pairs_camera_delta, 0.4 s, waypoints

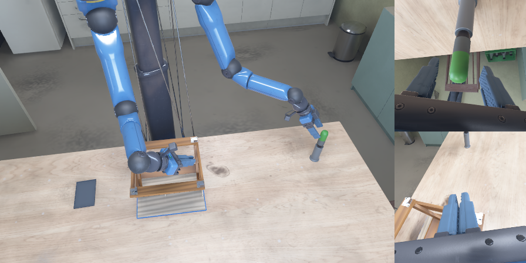R -26 112 1180, 77 3 64, 48 64 -61, 7. L 571 -5 1452, 62 69 38, 39 -69 61, 66. Base. Camera 2051, -3 -67 -74

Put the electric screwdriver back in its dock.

R: position x=+1 y=+0 z=+0 grip=+2 | L: position x=-9 y=-15 z=-11 rotation rx=+0.1 ry=+0.0 rz=+0.0 | base forward=+0 left=+0 turn_left=+0.0
